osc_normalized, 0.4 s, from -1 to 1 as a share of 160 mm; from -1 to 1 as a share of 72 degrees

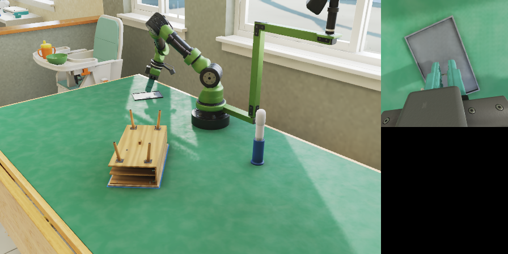R 16 -449 39, 29 -20 -94, -59 -81 0, 14. Camera 1105 1139 717, -59 -68 -42, -76 66 0

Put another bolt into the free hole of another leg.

[0.454, 0.079, 0.234, -0.011, -0.105, 0.055, 1.00]
